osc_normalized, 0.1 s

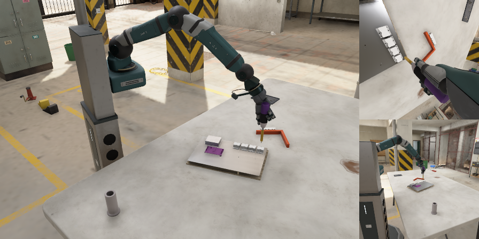R 471 -614 187, -9 -84 -53, 72 31 -62, 0, tips 71 93 78, 22 51 87, 5 43 74. Base. Camera -382 -1406 815, 41 78 -48, 87 -49 -4

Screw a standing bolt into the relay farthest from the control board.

[-0.001, -0.005, -0.020, 0.000, 0.000, 0.000, 1.00, 0.000, 0.000, 0.000, 0.000, 0.000, 0.000, 0.000, 0.000, 0.000, 0.000, 0.000, 0.000]
